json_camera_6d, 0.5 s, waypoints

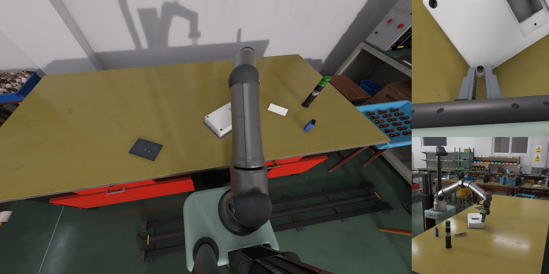R 218 -266 865, 4 68 73, -99 13 -6, 13. Base. Camera 643, 0 -55 -83
{"arm": {"position": [0.218, -0.266, 0.865], "rotation": [0.137, 0.717, -0.683, -0.990, 0.128, -0.064], "gripper": 0.013}, "base": [0.000, 0.000, 0.000]}

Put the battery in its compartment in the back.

{"arm": {"position": [0.218, -0.285, 0.839], "rotation": [0.138, 0.718, -0.683, -0.990, 0.129, -0.064], "gripper": 0.013}, "base": [0.000, 0.000, 0.000]}
